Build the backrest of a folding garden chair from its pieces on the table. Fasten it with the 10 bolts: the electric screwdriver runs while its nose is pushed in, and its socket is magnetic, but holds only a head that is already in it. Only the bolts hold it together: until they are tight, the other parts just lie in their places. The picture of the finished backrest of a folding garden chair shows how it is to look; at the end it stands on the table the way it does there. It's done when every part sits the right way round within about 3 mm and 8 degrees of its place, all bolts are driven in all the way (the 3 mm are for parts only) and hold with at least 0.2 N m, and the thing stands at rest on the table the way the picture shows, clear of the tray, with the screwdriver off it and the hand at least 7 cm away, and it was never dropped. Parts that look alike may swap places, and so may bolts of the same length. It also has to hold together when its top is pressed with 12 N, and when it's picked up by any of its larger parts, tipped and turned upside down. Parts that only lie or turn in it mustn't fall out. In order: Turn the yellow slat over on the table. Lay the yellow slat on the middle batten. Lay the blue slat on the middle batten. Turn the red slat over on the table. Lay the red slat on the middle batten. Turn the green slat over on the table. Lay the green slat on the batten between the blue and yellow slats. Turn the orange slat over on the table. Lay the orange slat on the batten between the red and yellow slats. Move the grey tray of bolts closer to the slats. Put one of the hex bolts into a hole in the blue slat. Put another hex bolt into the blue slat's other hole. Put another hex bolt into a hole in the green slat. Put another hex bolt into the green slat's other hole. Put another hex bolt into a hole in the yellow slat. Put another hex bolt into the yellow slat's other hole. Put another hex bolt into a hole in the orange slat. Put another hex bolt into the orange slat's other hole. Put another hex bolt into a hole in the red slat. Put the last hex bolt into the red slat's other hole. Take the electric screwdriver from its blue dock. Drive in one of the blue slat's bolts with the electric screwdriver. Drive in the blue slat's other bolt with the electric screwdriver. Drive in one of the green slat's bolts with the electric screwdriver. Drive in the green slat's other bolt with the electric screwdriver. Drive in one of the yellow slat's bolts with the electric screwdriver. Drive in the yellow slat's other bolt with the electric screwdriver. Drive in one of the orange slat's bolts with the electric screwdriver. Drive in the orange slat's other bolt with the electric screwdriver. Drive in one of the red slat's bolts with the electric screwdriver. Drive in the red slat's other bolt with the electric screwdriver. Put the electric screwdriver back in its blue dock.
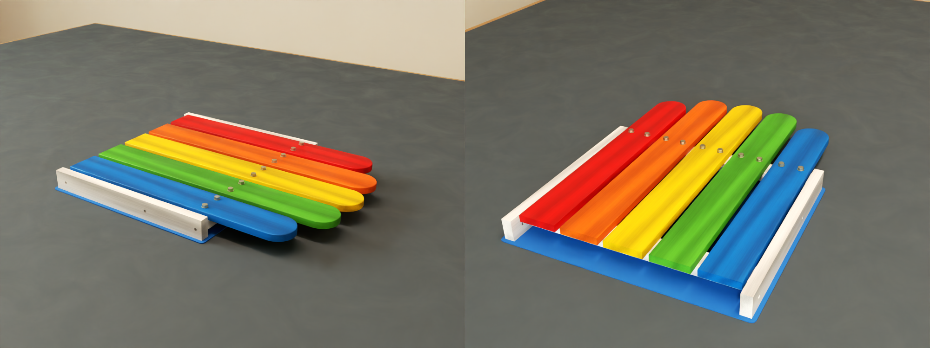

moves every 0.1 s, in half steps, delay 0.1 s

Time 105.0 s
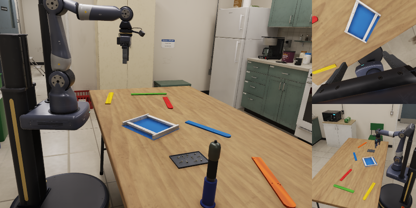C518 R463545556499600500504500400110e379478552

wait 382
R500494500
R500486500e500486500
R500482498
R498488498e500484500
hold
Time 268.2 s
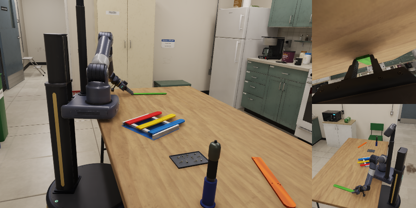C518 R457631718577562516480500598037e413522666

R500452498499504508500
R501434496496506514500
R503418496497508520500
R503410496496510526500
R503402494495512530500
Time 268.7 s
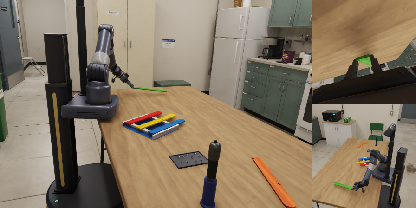C518 R457614718569572511485500599037e416509658

R503400494497514534500
R505400495496516538500
R505400495498516540500
R505402495499516542500
R503400492501518547500
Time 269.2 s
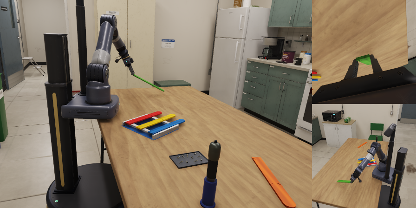C518 R458587717540592501499500600037e424495643

R504402490502520551500
R504402490503522557500
R504410488508526564500
R502424488512528569500
R502448488517528573500
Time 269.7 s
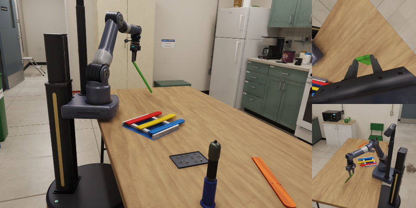C518 R458561715486599503521500598037e434491635

R502478490521526574500
R506504489522522568500
R512524488519516558500
R522530487514510543500
R533526483508504526500
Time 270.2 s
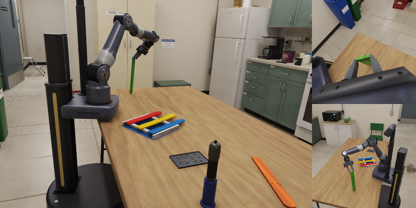C518 R460559712435571527539500592037e448493631

R542522478504502513500
R548516475
R557518471
R563522469499500496500
R570528468497500493500
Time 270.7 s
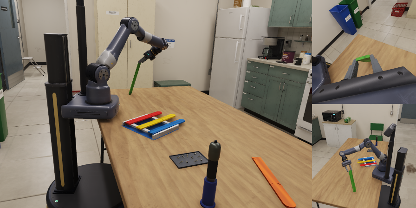C518 R474565706429564530540501592037e458498631

R576532467496500489500
R583540462495500483500
R585548461491500478500
R581556462490500474500
R579564464489500470500
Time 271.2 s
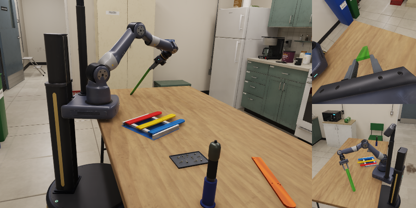C518 R496576696438574526540501592037e469505630

R574570467487500468500
R572576469485500465500
R563582471485500467500
R557586472487500468500
R548590477487500468500
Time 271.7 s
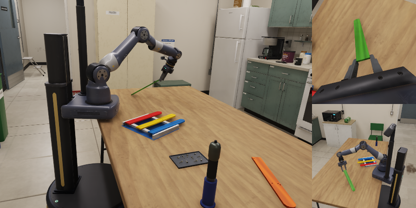C518 R513595689459590517540501592037e475511631

R539586482489500470500
R531580485490500472500
R522572487490500474500
R515562492491500478500
R511550494493500483500
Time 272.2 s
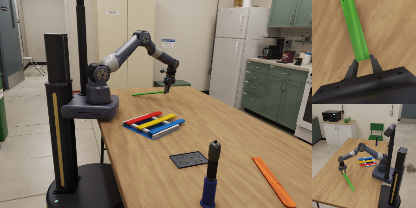C518 R525620684485599506540501592037e477517635

R507542495494500485500
R505534497496500487500
R503526496497500491500
R501524496497500491500
R500520498497500493500
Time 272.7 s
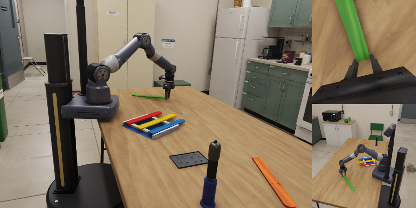C518 R527630683496600502540500592037e477520638

R498514498497500495500
R498508498499500496500
R498506498
R500502500500500498500
hold
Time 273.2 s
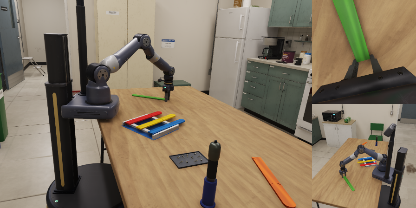C518 R527633683499600500540500592037e477522639

hold
hold
hold
hold
R500502498500500500515
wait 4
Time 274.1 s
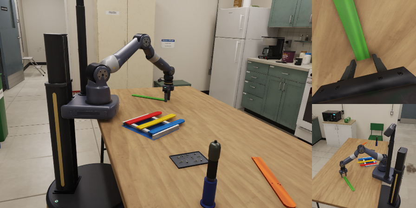C518 R527633683500600500540500592051e477522639

R498496502
R498488502
R496476499500506500500
R494466499500514500500
R485468504500530500500
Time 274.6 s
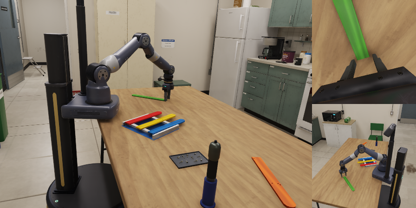C518 R526630683500600500543500590052e476520639

R478474509500550500504
R470482511500570500500
R464492513500584500500
R464496513500590500500
R461496514500594500500
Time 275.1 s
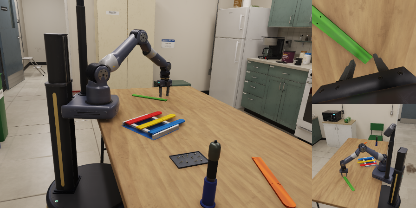C518 R519626686500600500586500551056e472515639

R461496514500596500500
R461498514500592500500
R462498512500592500503
R461498514500594500500
R461496514502594500500
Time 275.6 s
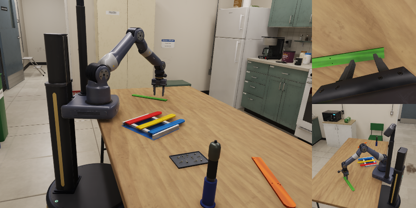C518 R509625691500600499594499465059e466512642

R461496514502594500500
R461496514500594500500
R461498514500594500500
R461498514500594500500
R461496514500594500503
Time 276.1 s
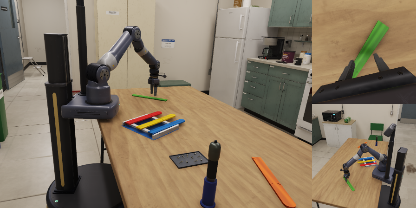C518 R499625695500600499531499405059e461510644

R466496513502584500500
R470498511502574500500
R479498507500556500496
R485498504500536500500
R492498501500518500500
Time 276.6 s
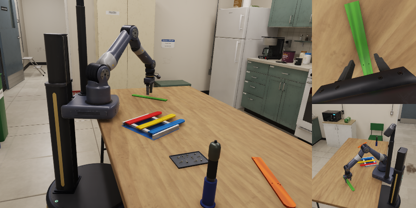C518 R491625698500600499465499406058e456509646

R498498500
hold
hold
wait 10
R498498498502500500496
R500504498
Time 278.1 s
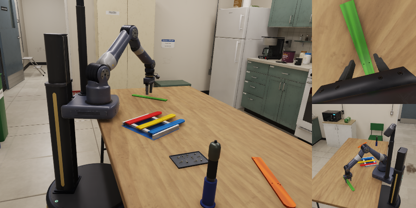C518 R491625699500600499460499408058e456509647

R500512498500502500495
R500524498
R500530498
R501528496
R500520498
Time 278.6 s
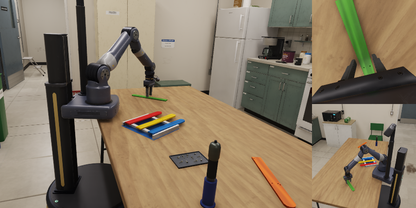C518 R491630698500600499460499409049e457512648

R498512498
R498508498500500500503
hold
R498500500500500500497
R498498500500500500477
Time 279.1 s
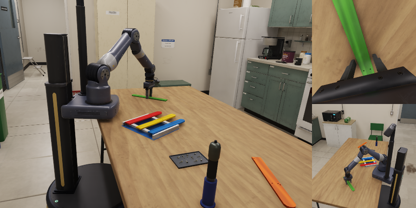C518 R491633698500600499459499409052e458514649

hold
hold
hold
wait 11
R500494498
R500488498
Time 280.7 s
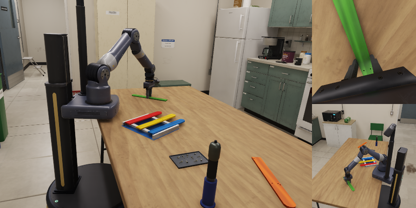C518 R491633698500600499460498409037e458514649

R500476498
R498464498
R499456492500502500500
R501452484500506500500
R505458466500512500500
